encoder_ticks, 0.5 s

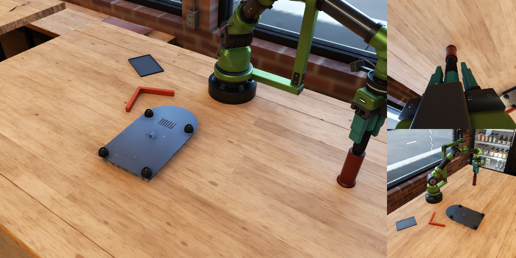R joints -51 38 28 71 -43 88 -10, 198 469 167, 0 0 -100, 89 -46 0, 46. Camera 968 527 720, -63 -45 -63, -58 81 0
1473,2484,2363,2860,1553,3052,1931,46

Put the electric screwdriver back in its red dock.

1467,2477,2359,2830,1543,3098,1904,60
